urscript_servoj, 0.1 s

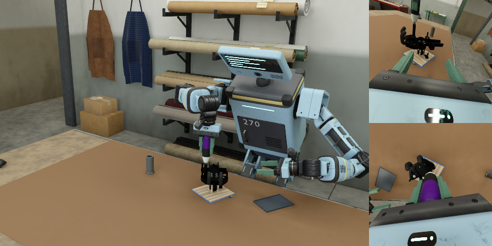R joints 131 13 -90 70 -82 95 -138, 593 -57 222, 3 0 -100, 26 -97 0, 34. L joints 49 52 -26 113 122 -50 115, 466 151 147, 17 -97 -18, -98 -17 0, 80. Torso joints 363. Base. Camera 1863 639 822, -80 -51 -31, -54 84 2
servoj([2.2819, 0.2287, -1.5701, 1.2179, -1.4354, 1.6522, -2.4094]) # right
rq_move(176) # right
servoj([0.8551, 0.9086, -0.4493, 1.9804, 2.1263, -0.8714, 2.0043]) # left
rq_move(69) # left
set_torso([0.363])
set_base([0.000, 0.000, 0.0000])

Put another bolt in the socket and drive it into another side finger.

servoj([2.2733, 0.2309, -1.5721, 1.2199, -1.4361, 1.6448, -2.4095]) # right
rq_move(254) # right
servoj([0.8564, 0.9080, -0.4498, 1.9791, 2.1263, -0.8721, 2.0046]) # left
